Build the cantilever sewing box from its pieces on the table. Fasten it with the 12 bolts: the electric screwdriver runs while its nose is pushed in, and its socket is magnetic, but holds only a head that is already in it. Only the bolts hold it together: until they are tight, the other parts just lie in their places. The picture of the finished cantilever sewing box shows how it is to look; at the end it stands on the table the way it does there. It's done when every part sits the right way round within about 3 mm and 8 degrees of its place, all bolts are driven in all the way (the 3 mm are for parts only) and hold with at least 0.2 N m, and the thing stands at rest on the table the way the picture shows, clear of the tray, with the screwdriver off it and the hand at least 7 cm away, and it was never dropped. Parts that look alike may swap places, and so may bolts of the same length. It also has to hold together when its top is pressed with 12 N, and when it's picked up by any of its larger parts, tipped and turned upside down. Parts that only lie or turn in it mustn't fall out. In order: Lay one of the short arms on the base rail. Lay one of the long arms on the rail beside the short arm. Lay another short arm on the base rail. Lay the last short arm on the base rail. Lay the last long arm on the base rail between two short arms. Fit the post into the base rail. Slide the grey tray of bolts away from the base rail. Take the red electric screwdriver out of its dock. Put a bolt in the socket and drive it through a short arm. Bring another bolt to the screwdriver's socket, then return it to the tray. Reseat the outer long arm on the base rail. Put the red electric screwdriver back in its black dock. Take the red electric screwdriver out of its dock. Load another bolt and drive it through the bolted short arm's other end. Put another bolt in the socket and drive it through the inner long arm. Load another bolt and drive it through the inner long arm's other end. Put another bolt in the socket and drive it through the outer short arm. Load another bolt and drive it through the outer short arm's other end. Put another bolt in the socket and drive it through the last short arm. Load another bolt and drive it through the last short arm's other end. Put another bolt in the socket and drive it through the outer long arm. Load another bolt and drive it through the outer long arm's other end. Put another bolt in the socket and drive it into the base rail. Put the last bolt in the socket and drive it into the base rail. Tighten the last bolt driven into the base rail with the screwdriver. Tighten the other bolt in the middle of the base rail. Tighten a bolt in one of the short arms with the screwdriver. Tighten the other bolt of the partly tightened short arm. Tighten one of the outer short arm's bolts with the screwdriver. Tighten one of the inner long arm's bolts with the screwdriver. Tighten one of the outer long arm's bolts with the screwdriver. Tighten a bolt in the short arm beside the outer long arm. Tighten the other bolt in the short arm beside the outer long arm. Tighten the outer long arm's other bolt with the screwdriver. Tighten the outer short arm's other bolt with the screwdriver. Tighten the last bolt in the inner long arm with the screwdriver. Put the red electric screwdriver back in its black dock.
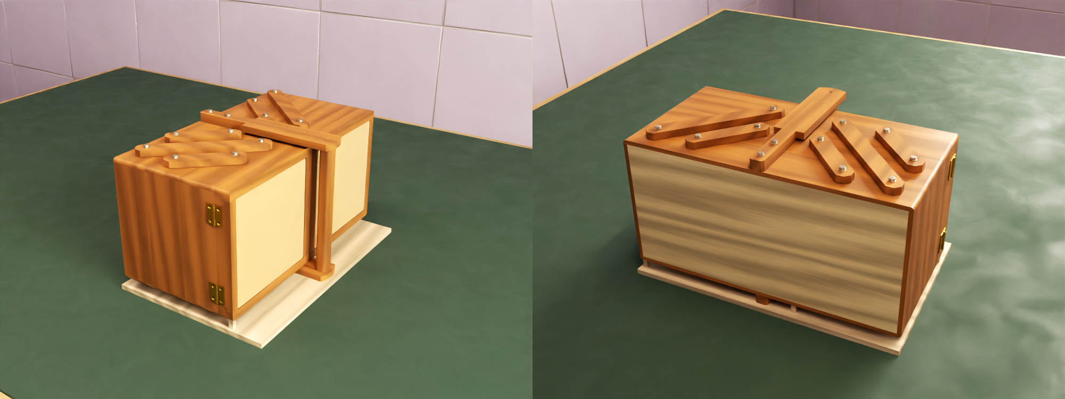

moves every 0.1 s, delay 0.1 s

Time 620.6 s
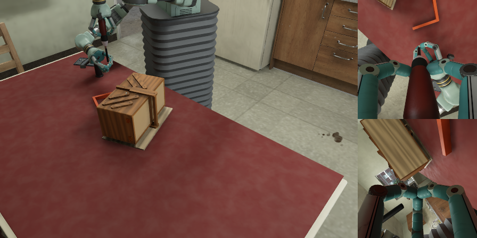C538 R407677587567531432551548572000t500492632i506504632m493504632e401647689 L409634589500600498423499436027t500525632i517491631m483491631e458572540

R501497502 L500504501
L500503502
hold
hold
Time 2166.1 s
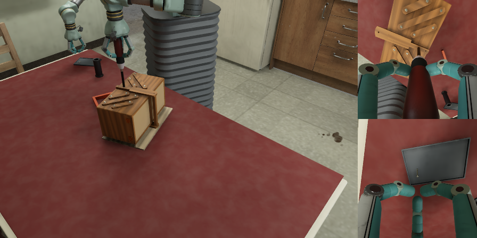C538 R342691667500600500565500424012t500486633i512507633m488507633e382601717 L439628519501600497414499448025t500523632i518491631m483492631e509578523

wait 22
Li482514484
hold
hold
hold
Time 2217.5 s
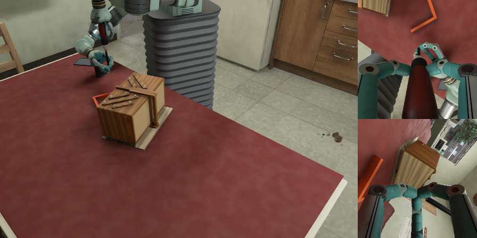C538 R408677587569519431514402486000t500492632i507503631m493503631e402643686 L409638587501600498412500453025t500523632i518491632m483492631e459580540

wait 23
Rt500501499i498499499m503499499
R501498502t500499500i501501500m500501500
Rt500497501i503502501m497502501
Rt500497501i503502501m497503501
hold
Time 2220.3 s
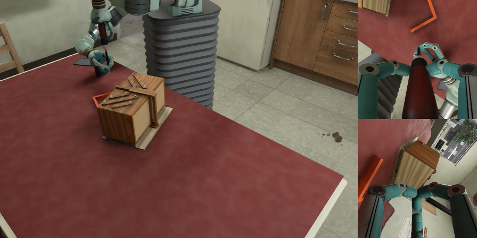C538 R408677587569519431514402486002t500490632i508504631m492504632e402643686 L409638587501600498412500453025t500523632i518491632m483492631e459580540

Rt500498500i502501501m498501501 Lm514508489
L501496502
L501493502
L501487501
L501482501
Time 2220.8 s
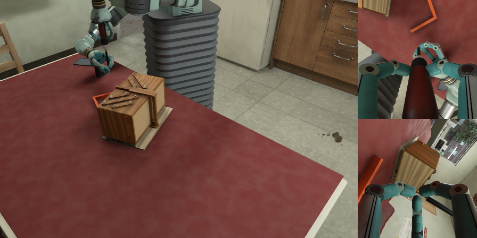C538 R408677587569519431514402486009t500488632i511506633m489506633e402643686 L409637587501600498412500453025t500523632i518491632m483492632e459580540

L500479501
L500480502
L500485502
hold
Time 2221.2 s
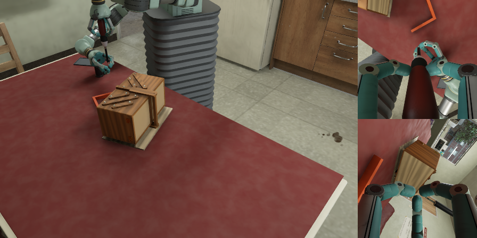C538 R408677587569519431514402486009t500487632i511506633m489506633e402643686 L409633587501600498412500453025t500523632i518491632m483492632e460577540

L501494502
hold
hold
hold
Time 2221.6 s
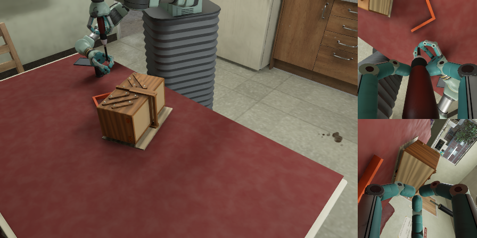C538 R408677587569519431514402486009t500487632i511506633m489506633e402643686 L409631587501600498412500453025t500523632i518491632m483492632e460576541

hold
hold
hold
hold
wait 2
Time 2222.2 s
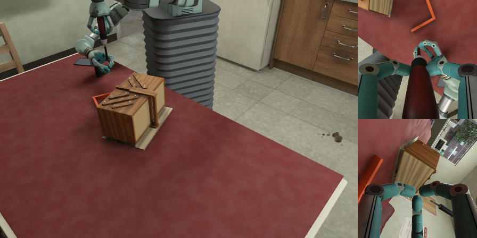C538 R408677587569519431514402486009t500487632i511506633m489506633e402643685 L409631587501600498412500453025t500523632i518491632m483492632e460576541

hold
Li480513483
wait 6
R500498503t500499500i501501500m499501500 L501497501
R496499506 L501493498
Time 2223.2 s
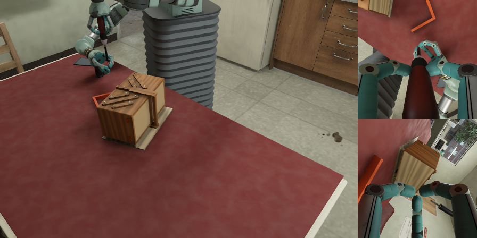C538 R408677587569519431514402486009t500487632i511506633m489506633e402643685 L409631587501600498412500453025t500523632i518491632m483492632e460576541

R490499512t500496500i503502500m497502500 L503488491499500500500
R481495520t500490500i508505500m492505500 L506484477
R475491527t500496500i503502500m497502500 L511483461498499500500
R472485534499498503500t500491500i509505500m491505500 L515483448498499501500
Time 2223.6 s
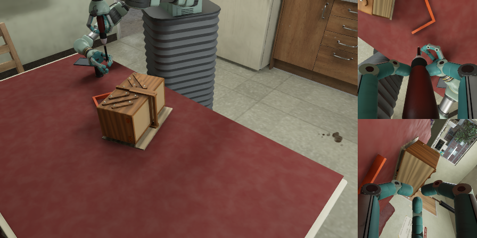C538 R405677590569519431514402486021t500481633i515509633m484509633e401643686 L409628584501600498412500453025t500523632i518491632m483492632e461574540

R474481538498495507500t500492501i508505500m492505500 L520484441497498501500
R478478541497492513500m493504500 L522484439
R483478542497489517500t500496500 L524485438
R486478543496487520500 L525484439499499500500
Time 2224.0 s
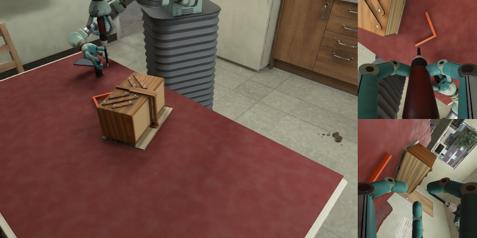C538 R396672602571525434524404489039t500472633i524514633m476514633e395637696 L415624564500600495413498451025t500523632i518491632m483492632e477571532

R487479544496486521500 L526484438
R488480545496486521500 L528484438500498499500
R488481546497485521500 L529485438
R487481547497485522500 L531487439501498500500
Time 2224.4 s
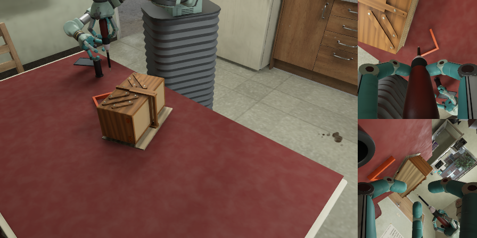C538 R393667614573537442543410496040t500472633i524514633m476514633e390630703 L421620547500600496413498450025t500523632i518491632m483492632e487570529

R486482547498485522500 L532490441
R485481547498485522500 L529498447501499500500
R486481548498485522500 L525506456501499500500
R486480548498485521500 L516511471
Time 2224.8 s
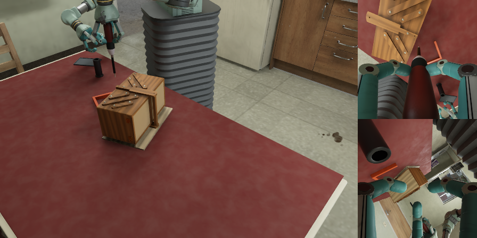C538 R389663627571552452562422506040t500472633i524514633m476514633e386621713 L430618529500600497414499449025t500523632i518491632m483492632e499571526

R485480550499485521500 L509512485
R485480551500485521500 L504509495
R485480552501485522500
R486480552501484522500
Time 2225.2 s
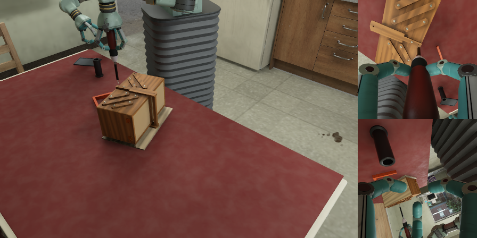C538 R383657644563569463577439518040t500472633i524514633m476514633e384608726 L433623523501600498414499448025t500523632i518491632m483492632e503574524

R486480551501484522500
R486480552502484521500
R486480552503485521500
R487480553503485521500
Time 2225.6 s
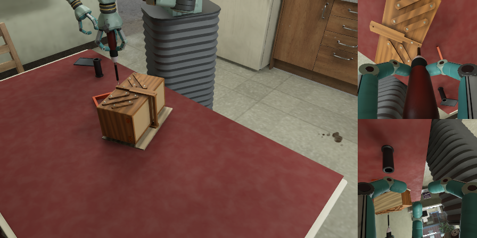C538 R379652658552581473584455529040t500472633i524514633m476514633e384601734 L433623523501600498414499448025t500523632i518491632m483492632e503574524

R487480554504486522500
R487480555504486522500
R488480555505486522500
R489480554506486522500
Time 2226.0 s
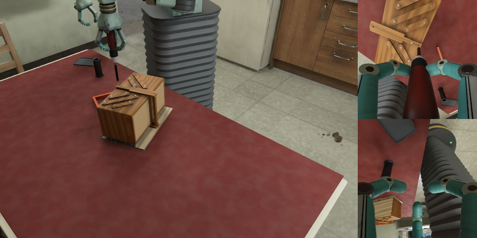C538 R375647674536592483588473540040t500472633i524514633m476514633e387591745 L433623523501600498414499448025t500523632i518491632m483492632e503574524

R490479554506486522500
R490478554507486521500
R490478553507487521500
R491480548507489519500
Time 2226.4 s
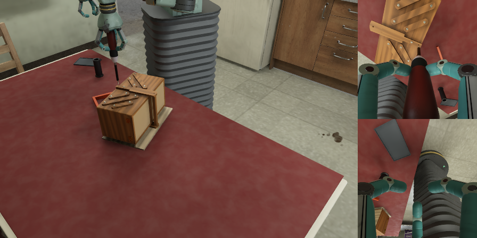C538 R371641690516598493585490551040t500472633i524514633m476514633e392583756 L433623523501600498414499448025t500523632i518491632m483492632e503574524

R493483540506491516500
R496489528
hold
R500497507501498502500
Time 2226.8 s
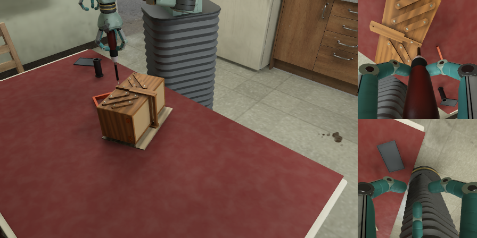C538 R368637702501600499581500559040t500472633i524514633m476514633e398579765 L433623523501600498414499448025t500523632i518491632m483492632e503574524

hold
hold
hold
hold
hold
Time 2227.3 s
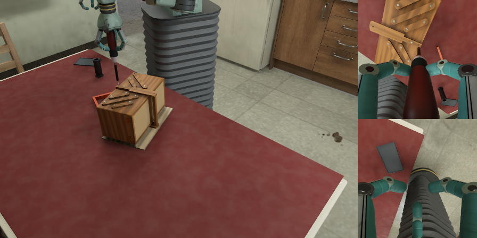C538 R368637702500600500580500560040t500472633i524514633m476514633e399579766 L433623523501600498414499448025t500523632i518491632m483492632e503574524

hold
hold
hold
hold
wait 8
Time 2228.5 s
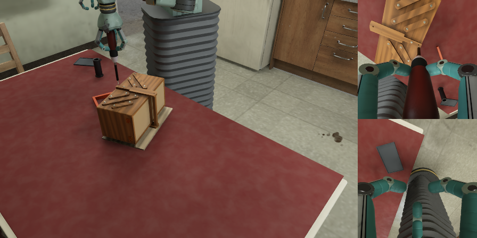C538 R368637702500600500580500560040t500472633i524514633m476514633e399579766 L433623523501600498414499448025t500523632i518491632m483492632e503574524

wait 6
L501497500
L501498498
L501499497
L502500496
L502501497
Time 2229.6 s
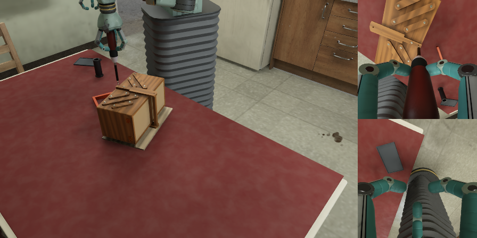C538 R368637702500600500580500560040t500472633i524514633m476514633e399579766 L433623523501600498414499448025t500523632i518491632m483492632e503574524

hold
L501500500
L501500501
L501500501
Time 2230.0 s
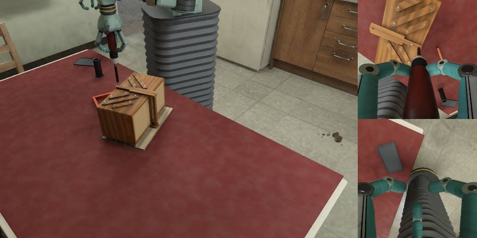C538 R368636702500600500580500560040t500472633i524514633m476514633e399579766 L433624522501600498414499448025t500523632i518491632m483492632e503574524

L501501502i481513483
hold
L501501501
L501500501
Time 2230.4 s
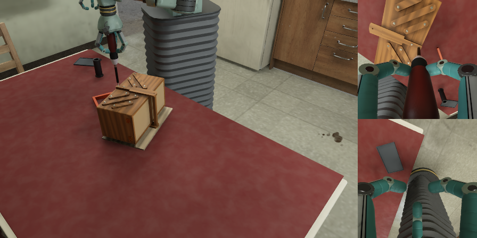C538 R368637702500600500580500560040t500472633i524514633m476514633e399579766 L433625522501600498414499448025t500523632i518491631m483492632e503575524

L501501501
hold
L501501501
L501500502
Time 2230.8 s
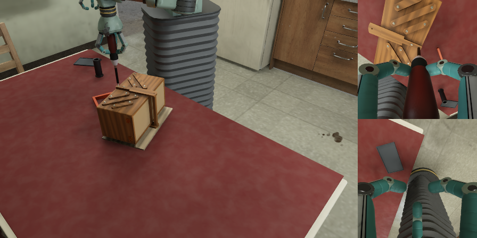C538 R368637702500600500580500560040t500472633i524514633m476514633e399579766 L433626522501600498414499448025t500523632i518491631m483492632e503575524

L501500502
L501500503
L501500503
L501501502
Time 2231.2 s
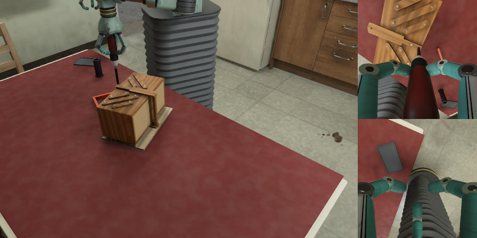C538 R368637702500600500580500560040t500472633i524514633m476514633e399579766 L433626522501600498414499448025t500523632i518491631m483492632e503576524

hold
L501501501
hold
L501500501
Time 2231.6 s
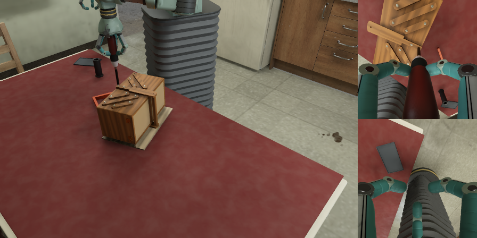C538 R368637702500600500580500560040t500472633i524514633m476514633e399579766 L433627522501600498414499448025t500523632i518491631m483492631e503576524

hold
hold
L501498501
hold
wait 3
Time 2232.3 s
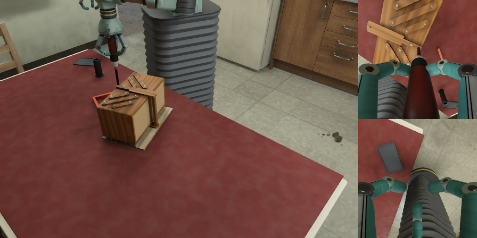C538 R368637702500600500580500560040t500472633i524514633m476514633e399579766 L433627522501600497414499448025t500523632i518491631m483492631e503576524

hold
hold
hold
hold
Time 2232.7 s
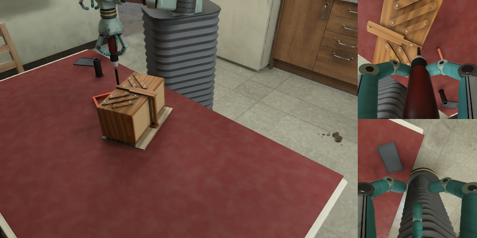C538 R368637702500600500580500560040t500472633i524514633m476514633e399579766 L433627522501600497414499448025t500523632i518491631m483492631e503576524

Lm514509489
hold
L500497500
L499497500
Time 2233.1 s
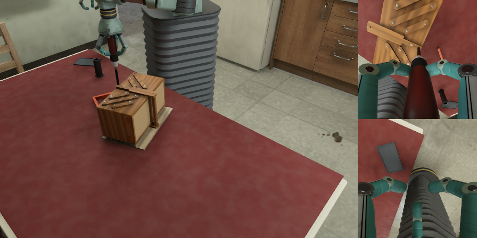C538 R368636702500600500580500560040t500472633i524514633m476514633e399579766 L433627522501600497414499448025t500523632i518491631m483492631e503576524

L499497499
L500497499500500500500
L501497499
L503497500
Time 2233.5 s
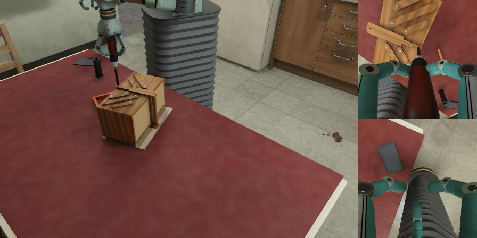C538 R368637702500600500580500560040t500472633i524514633m476514633e399579766 L433627522501600498414500448025t500523632i518491631m483492631e503576524

L504497501
L504497502
L503497503
L501497503
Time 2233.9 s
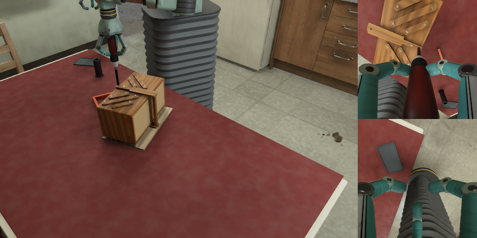C538 R368637702500600500580500560040t500472633i524514633m476514633e399579766 L433627522501600498414499448025t500523632i518491631m483492631e503576524

L500498503
L499498502
L499498501
L499497500
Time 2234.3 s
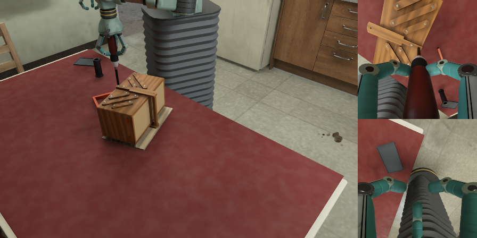C538 R368636702500600500580500560040t500472633i524514633m476514633e399579766 L433627522501600498414499448025t500523632i518491631m483492631e503576524

L500497499
hold
L502497500
L503497501
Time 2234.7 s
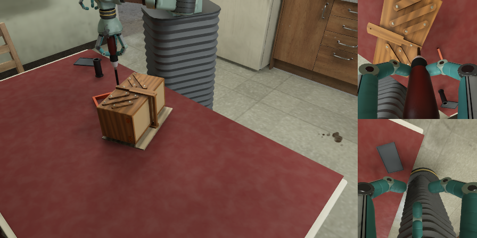C538 R368637702500600500580500560040t500472633i524514633m476514633e399579766 L433627521501600498414500448025t500523632i518491631m483492631e503576524

hold
L503498502
hold
L501499502
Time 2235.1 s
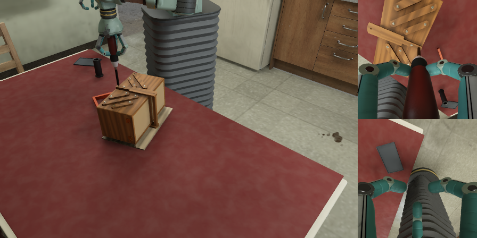C538 R368637702500600500580500560040t500472633i524514633m476514633e399579766 L433627522501600498414499448025t500523632i518491631m483492631e503576524

L500499501
hold
hold
hold
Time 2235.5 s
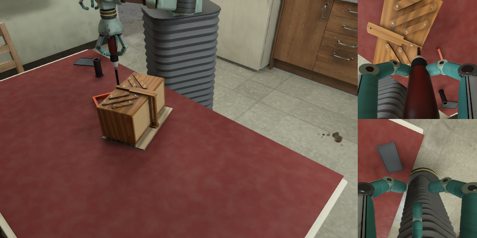C538 R368636702500600500580500560040t500472633i524514633m476514633e399579766 L433627522501600498414499448025t500523632i518491631m483492631e503576524

hold
hold
hold
hold
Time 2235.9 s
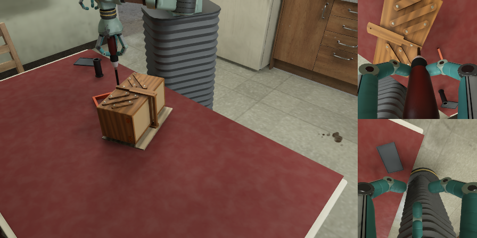C538 R368637703500600500580500560040t500472633i524514633m476514633e399579766 L433627522501600498414500448025t500523632i518491631m483492631e503576524

hold
hold
hold
L502497502
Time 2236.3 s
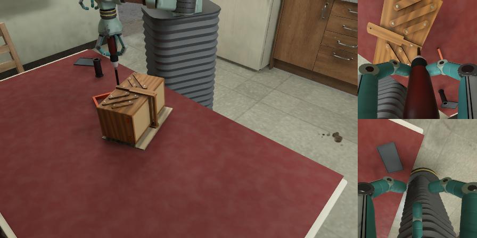C538 R368637703500600500580500560040t500472633i524514633m476514633e399579766 L433627522501600498414500448025t500523632i518491631m483492631e503576524

L501497503
L500497503
L499497502
L498497501
